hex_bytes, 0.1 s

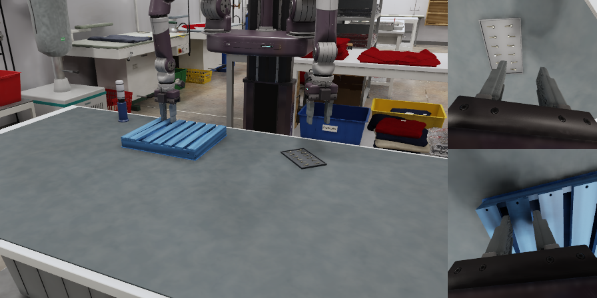R -231 482 1504, 0 100 -1, 89 -1 -45, 35. L 318 396 1220, 0 100 0, 99 0 11, 50. Base. Camera 532, 0 38 92, 100 0 0

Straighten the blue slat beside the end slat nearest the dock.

8017FE816800800800A1D80080080080080080078B800800800
